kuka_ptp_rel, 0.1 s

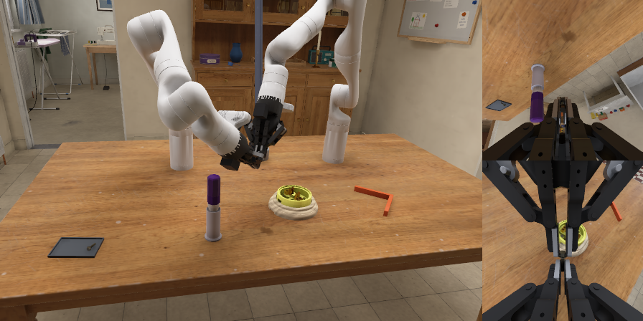R joints -12 56 -25 62 -21 95 135, 528 -156 211, -49 60 -63, 69 71 14, 4. L joints 39 31 -20 92 43 35 141, 494 -127 232, 47 -27 -84, 68 72 14, 8. Camera 1357 -371 578, -90 20 -39, 20 98 4

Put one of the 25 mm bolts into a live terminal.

R: PTP_REL {A1 -0.01, A2 0.00, A3 -0.01, A4 0.03, A5 -0.01, A6 -0.07, A7 0.05}
R: GRIP(18.8)
L: GRIP(0.3)
